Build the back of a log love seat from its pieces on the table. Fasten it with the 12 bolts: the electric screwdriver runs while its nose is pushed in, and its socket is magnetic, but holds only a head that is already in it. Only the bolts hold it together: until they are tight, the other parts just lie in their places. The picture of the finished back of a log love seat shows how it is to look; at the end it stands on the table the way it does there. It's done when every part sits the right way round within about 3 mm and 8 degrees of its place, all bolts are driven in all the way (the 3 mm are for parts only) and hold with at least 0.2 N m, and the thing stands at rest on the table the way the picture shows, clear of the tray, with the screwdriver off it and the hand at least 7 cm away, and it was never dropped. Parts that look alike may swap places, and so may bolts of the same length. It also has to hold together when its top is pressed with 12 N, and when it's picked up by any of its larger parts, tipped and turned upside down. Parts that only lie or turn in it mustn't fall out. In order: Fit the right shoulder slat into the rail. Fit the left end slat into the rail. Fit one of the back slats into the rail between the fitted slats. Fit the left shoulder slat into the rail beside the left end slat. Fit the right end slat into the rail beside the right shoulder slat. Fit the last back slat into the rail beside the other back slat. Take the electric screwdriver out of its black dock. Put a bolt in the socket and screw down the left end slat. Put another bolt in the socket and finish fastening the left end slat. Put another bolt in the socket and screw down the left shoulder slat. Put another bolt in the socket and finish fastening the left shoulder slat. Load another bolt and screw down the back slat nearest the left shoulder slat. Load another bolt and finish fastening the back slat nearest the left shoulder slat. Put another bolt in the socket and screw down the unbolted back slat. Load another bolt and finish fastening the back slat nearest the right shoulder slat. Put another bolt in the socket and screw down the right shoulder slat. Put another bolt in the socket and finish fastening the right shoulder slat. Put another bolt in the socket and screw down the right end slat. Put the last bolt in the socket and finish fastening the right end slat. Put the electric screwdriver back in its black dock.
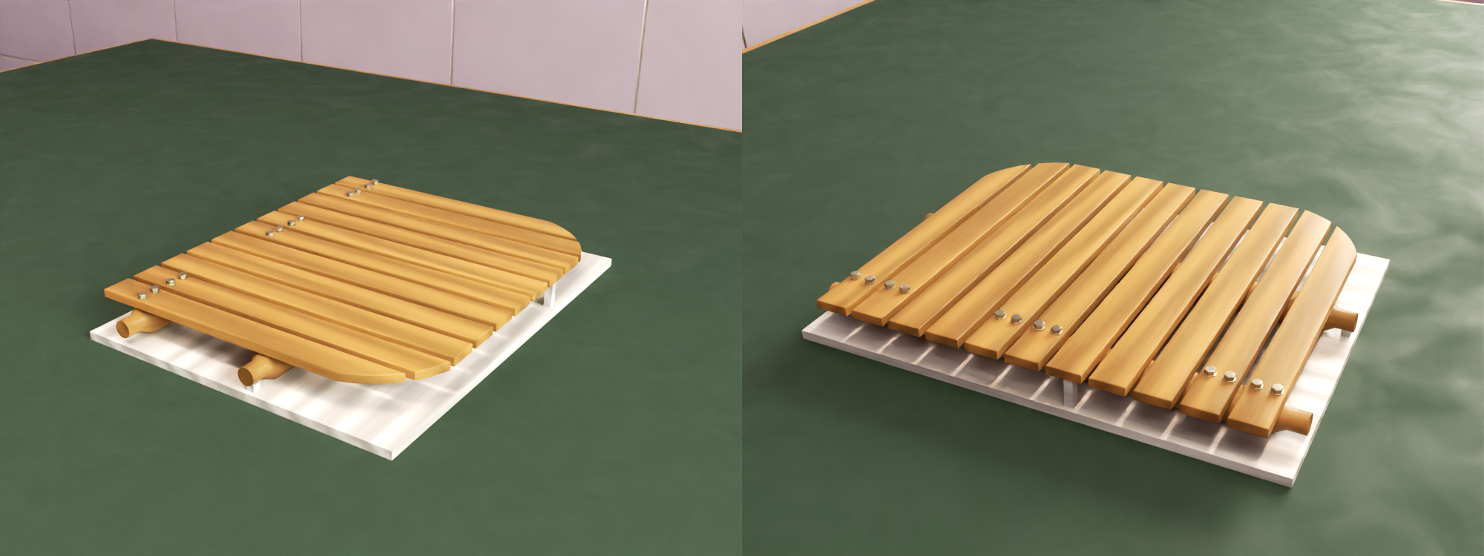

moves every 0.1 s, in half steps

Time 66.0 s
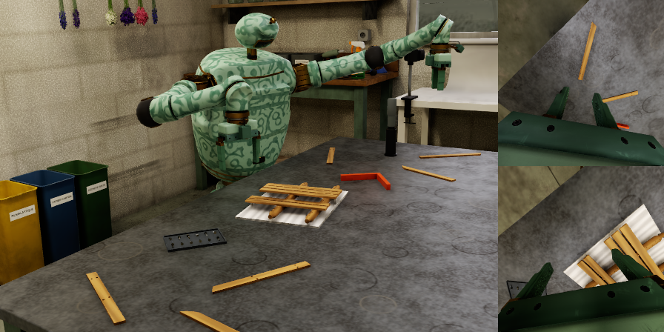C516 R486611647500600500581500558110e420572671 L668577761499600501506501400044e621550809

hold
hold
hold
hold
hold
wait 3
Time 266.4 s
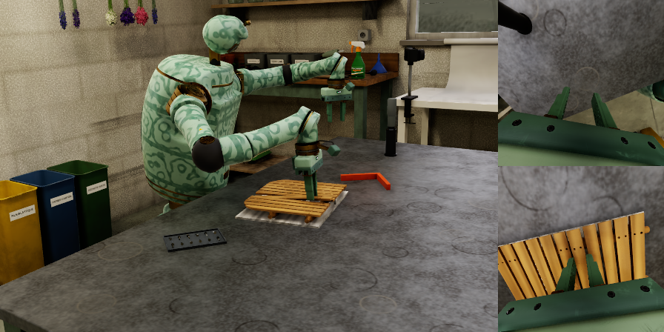C516 R537631627508600498459501409021e468589599 L578608785500600500404500473041e535566841

hold
hold
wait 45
R500500500500500500514
hold
R500498500500500500495
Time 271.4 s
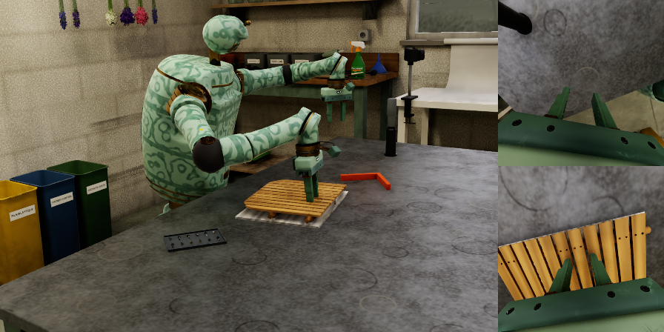C516 R538632627507600498459501409033e468589599 L578608785500600500404500473041e535566841

hold
hold
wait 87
L500500500500500500505
R498490499 L505496498499496497500
R498480499 L515490497498490495505
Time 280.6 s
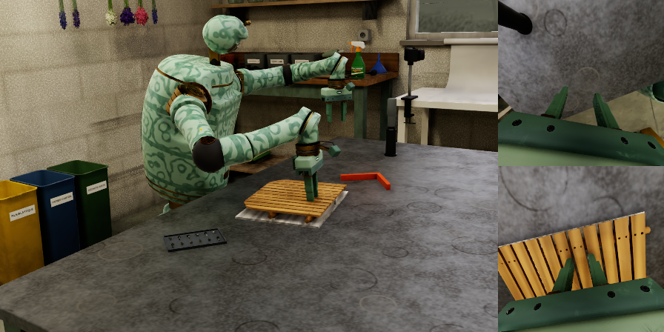C516 R538631627508600498459501409028e468589599 L579608785501600500404501472046e536566841

R499460502 L534478492498478492500
R499444502 L554468487497466489504
R500442500 L571456485495456484500
R500454500 L581448484495448481505
R500472500500500500500 L586444482491444479500
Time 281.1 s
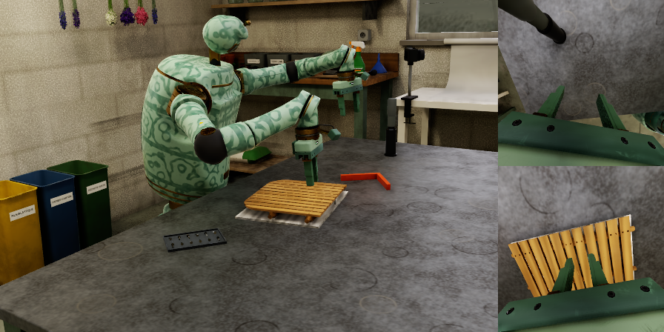C516 R538619627508600498459501409028e470583598 L594599781512599499418509443060e541562834

R500488500 L587444480489444480500
L589444481487444479500
L589444481485444478500
L589444481482444478500
R499498502 L587442480480446479504
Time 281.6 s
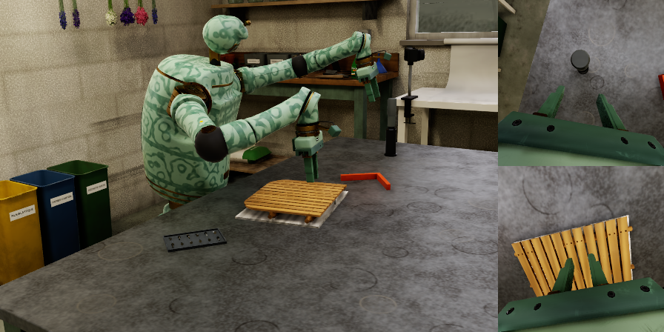C516 R538618627508600498459501409028e471582598 L617585776529596497458510410060e548556821

L580448481481452480500
L567454483485460482497
L545468489487472486500
L528480495492482491500
L514490499
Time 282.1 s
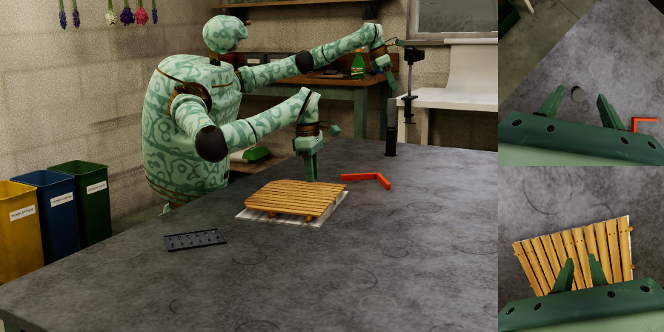C516 R538618627508600498459501409028e471582598 L632575772541591496489501401061e551551809

L505496498499498497500
L500498500
hold
hold
hold
hold
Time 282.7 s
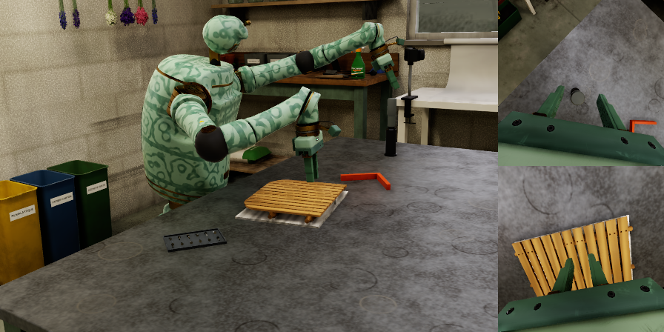C516 R538618627508600498459501409028e471582598 L633575772542591496490500400061e551551808

hold
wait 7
L497498501500500500496
L498506499
L498516499500500500495
L500536500
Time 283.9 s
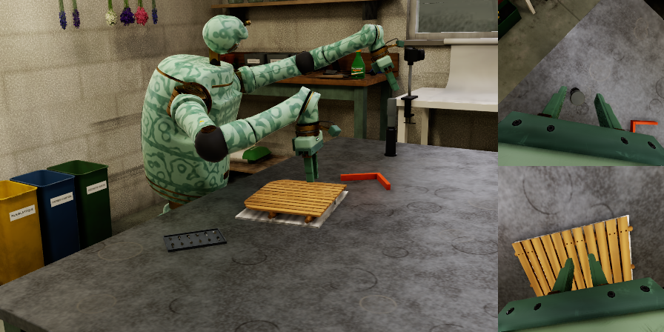C516 R538618627508600498459501409028e471582598 L633577772542591496490500400052e551552809

L499554502
L499564502
L497562501
L497556501
L499550502500500500503
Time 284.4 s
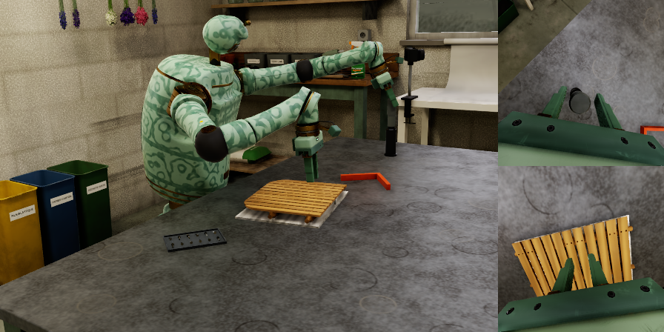C516 R538618627508600498459501409028e471582598 L633593772542591496490500400052e551560813

L499538502
L497524501498500499496
L497512501
hold
hold
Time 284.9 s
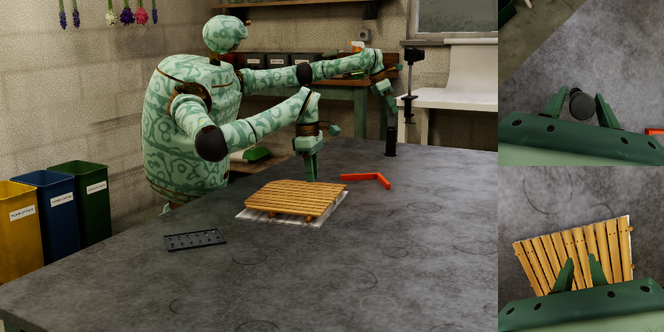C516 R538618627508600498459501409028e471582598 L632598772542591496490500400051e551564815

L498498499500500500475
hold
L498498499
hold
L498498499500500500490
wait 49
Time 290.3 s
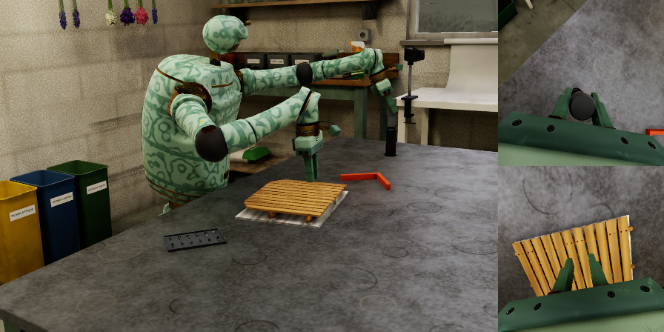C516 R538618627508600498459501409028e471582598 L632598772542591496490501400034e551563814

R497498501500500500513
R502500508500494500500 L498488499
R510502519499486502514 L500478500
R519504539499472502500 L500456500
R529506558498460503513 L497436501
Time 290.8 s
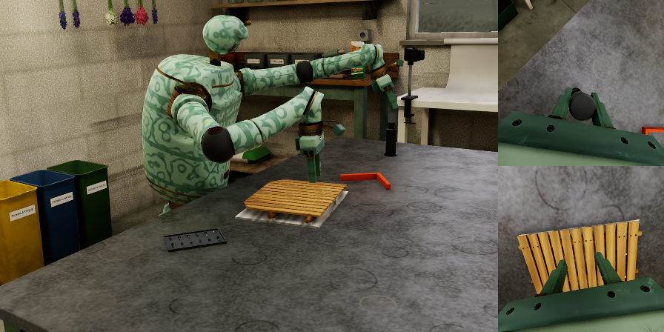C516 R541618632507600499472501404065e475583600 L633592772542591496490500400034e551562814

R540510576498446503500 L496420500
R549512588498438503513 L498410499
R553512592498434503500e586530563 L500404500
R553512592498434503500 L496404500
R552512594498434503500 L485416503500498500500
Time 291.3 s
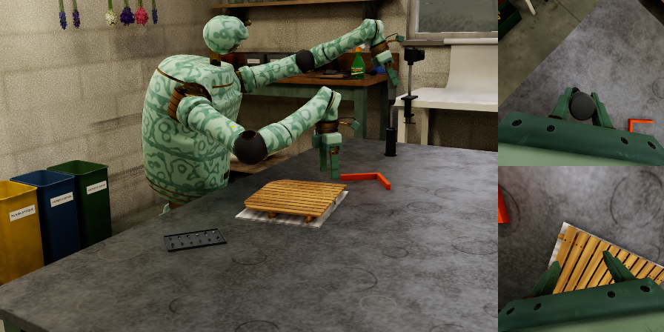C516 R554622655503600499528499404079e495589613 L632570772542591496490500400034e551550807

R551512596498434503500e571512577 L471430507500496500500e487460506
R548510589501440503500 L448456514500494500500
R541506581501446503500e551502568 L425482519500494500500
R532504562502458501500e538496551 L408506521500492500500
R522500542500470500500 L398518522499492502500
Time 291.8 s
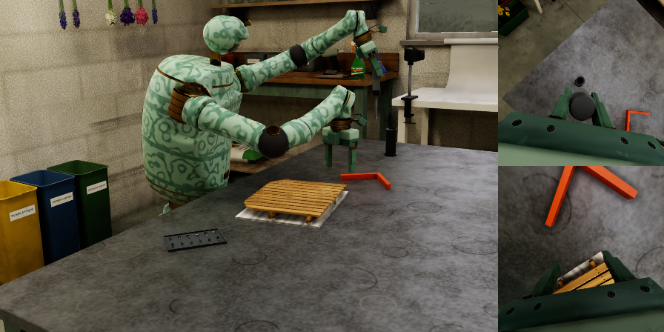C516 R565624674499600500567500426079e511590632 L618563776543590498495500400034e546546819

R510500519501484498500 L401518520501492503500
R502500508 L412514517501492503500
L436510512
L458506509499496502500
L478502506
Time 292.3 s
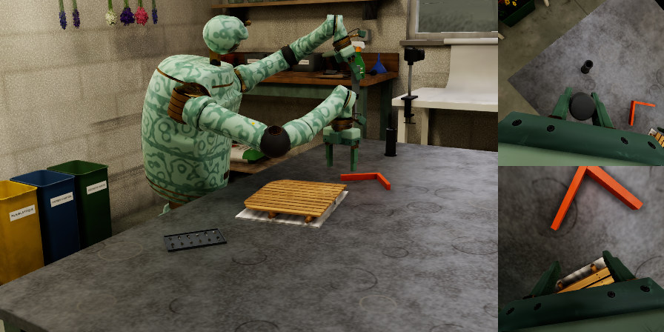C516 R567624677500600500572500431079e512591634 L599567780543591500501500400034e538546833

L489500503
R498498499
hold
hold
B499499498
B494492490
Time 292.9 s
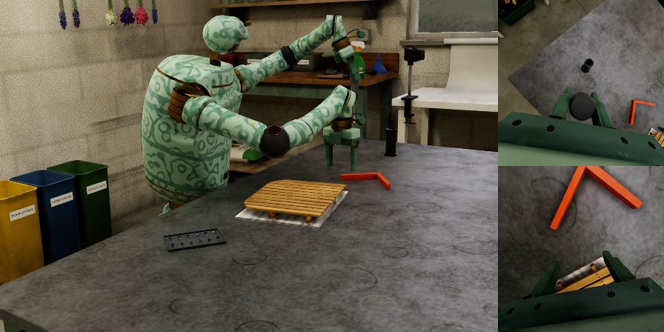C516 R566624676500600500572500431079e512591634 L598567779542591500501500400034e537546834

L497496498 B486482476
B478472461
B472465450
B468461445
B467460444
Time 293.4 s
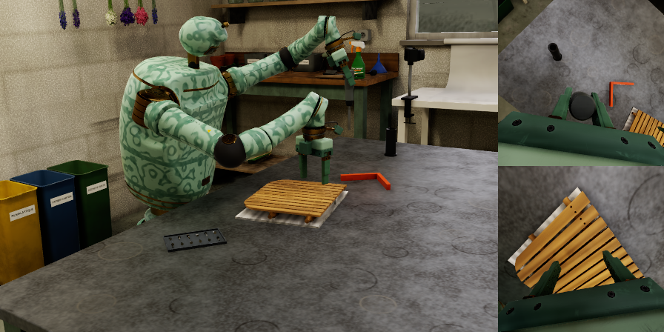C516 R537624643500600500560500420079e481591613 L585567740541591494485500401034e535546807

B469462447
B475469457
B483478470
B492489485
B496491489
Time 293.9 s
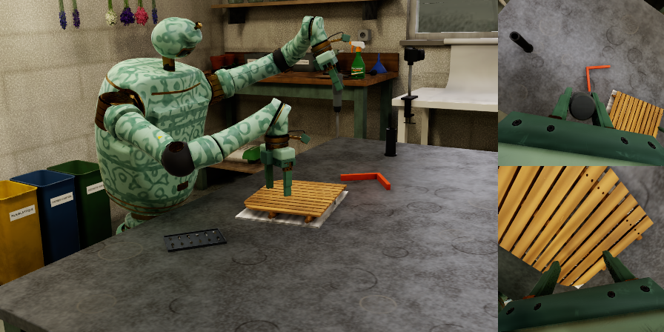C516 R513624623500600500551500414079e450591597 L572567714541591489474500403034e529546783

B493483481
B488471468
B483461456
B481455449
B480452447
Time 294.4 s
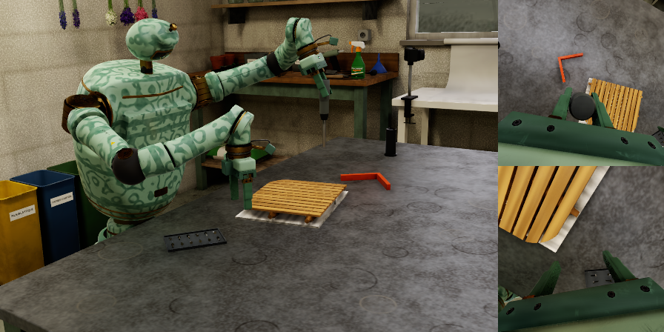C516 R483624597500600500538500407079e420591583 L554567678539591483461500408034e522546757

B481455450
B484462457
B488472468
B494485483
hold
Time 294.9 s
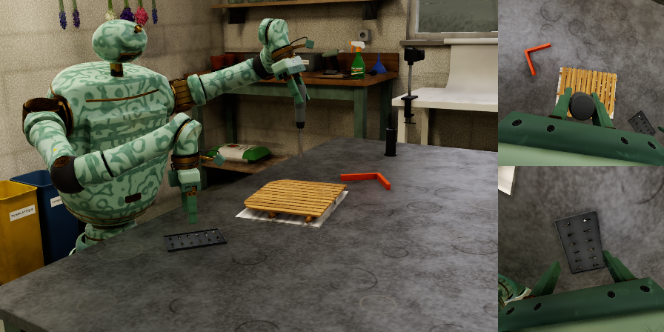C516 R455624579500600500527500404079e387591571 L535566652537591479450500413034e511546730

hold
hold
hold
hold
hold
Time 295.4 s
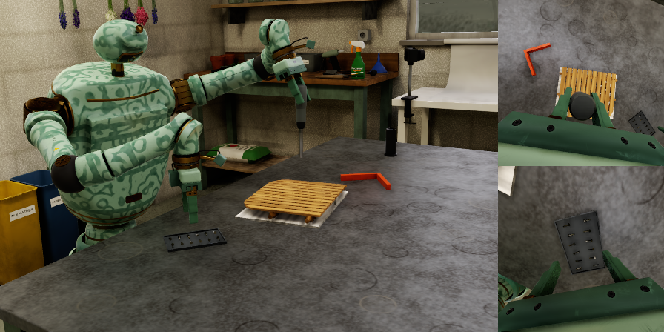C516 R456624579500600500527500404079e387591570 L535567652536591479450500413034e511546730

hold
hold
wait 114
R500500500500504500484
R502502501500512500500
R504504500500528500477
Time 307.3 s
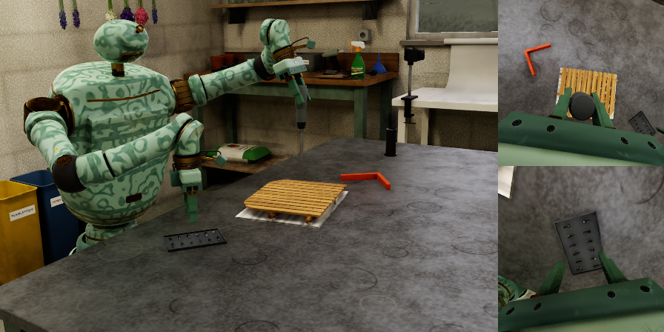C516 R456625579500600500524500403063e387591571 L535567652536591479450500413034e511546730

R509506500500548500500
R514510499500568500483
R517512498500582500500
R518514496498590499484
R519516499498592499500
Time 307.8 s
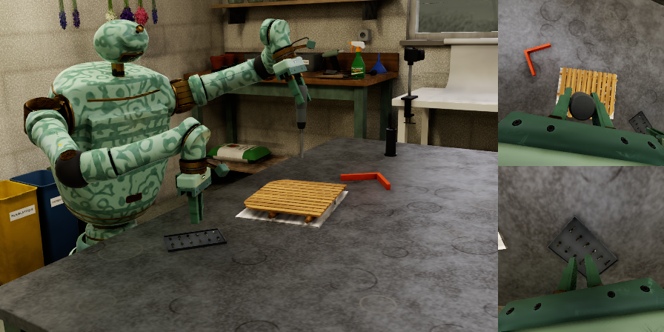C516 R460628579500600500463500407014e390587571 L535567652536591479450500413034e511546730

R521516500501592498495
R519516499501592498500
R517514498500586500500e514498508
R514512499500576500500
R512508500500558500500
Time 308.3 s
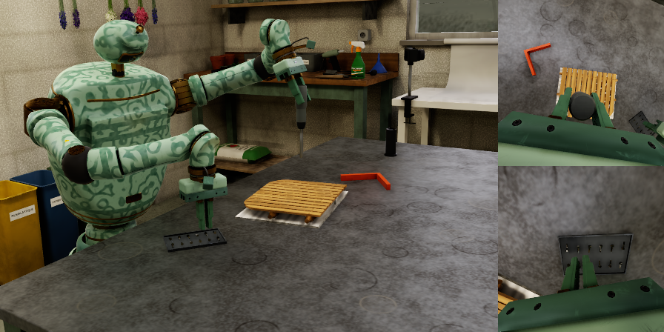C516 R465632579500600501408500461008e394586573 L535567652536591479450500413034e511547730

R505504498498538499500
R503502499498522499500
R500500500
hold
hold
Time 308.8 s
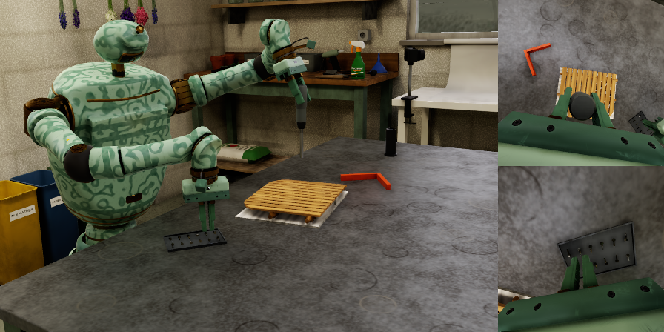C516 R466633578500600500402500479008e394585573 L535567652536591479450500413034e511547730

hold
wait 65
R499504502
R499510502
R497520501
R497524501
